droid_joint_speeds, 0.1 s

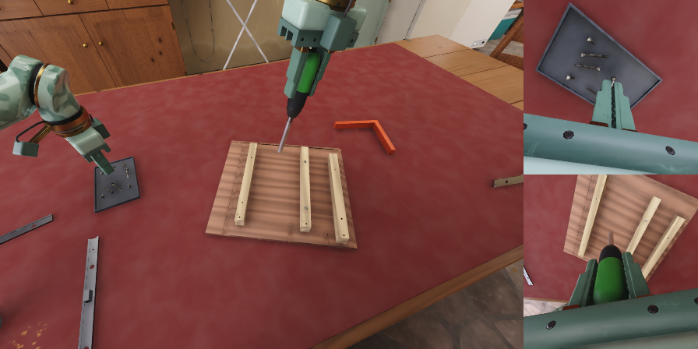R joints 126 32 -91 87 -103 112 0, 563 -123 1006, -1 19 -98, 34 -92 -18, 30. L joints 98 44 -84 76 -130 107 130, 623 310 802, 0 0 -100, 74 68 0, 2. Torso joints 179. Base. Head -8 50. Camera 218 -10 1206, 64 -9 -77, -13 -99 0

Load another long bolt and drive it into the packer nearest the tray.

[-0.48, 0.11, 0.70, 0.60, 0.29, -0.65, 1.56, 0.82, 0.20, 0.03, -0.06, 0.11, 0.14, 0.13, -0.61, 1.00, 0.000, 0.000, 0.000, 0.00, 0.00, 0.00]
